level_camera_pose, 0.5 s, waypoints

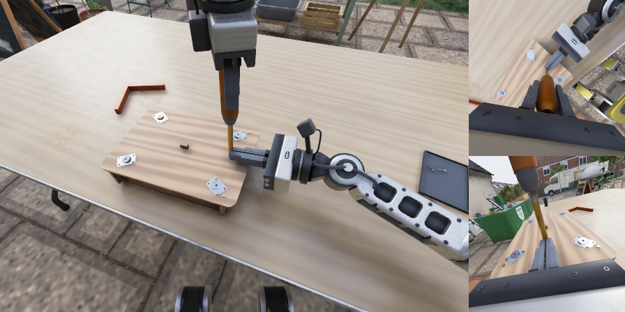R 3 351 280, -94 12 31, 31 0 95, 1. L -7 203 283, 1 100 0, 18 0 -98, 30. Base. Head 0 52. Camera 436, 0 79 62, 100 0 0
R501588320406512531531500595001 L498551321501600500518500402030 B500500500 E500500

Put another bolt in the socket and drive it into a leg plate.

R501587320406512531531500595012 L498551321501600500518500402000 E499500
